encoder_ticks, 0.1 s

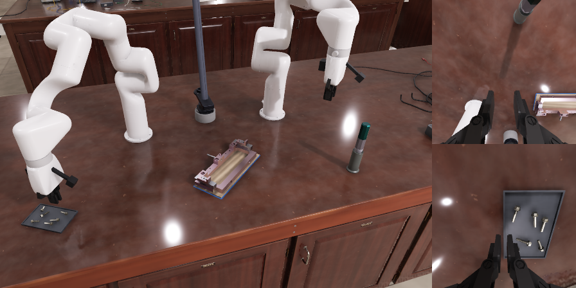R joints -21 19 -18 123 10 38 74, 442 -638 60, 0 0 -100, 86 -50 0, 9. L joints 32 -35 -34 135 -19 75 -132, 390 394 270, 0 0 -100, 65 -76 0, 30. Camera 1365 -339 839, -78 23 -58, 28 96 0
1808,2269,1841,3453,2163,2485,2891,9,2407,1654,1658,3589,1827,2902,547,30

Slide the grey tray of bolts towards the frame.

1809,2271,1843,3460,2164,2474,2890,10,2407,1654,1658,3589,1827,2902,547,30
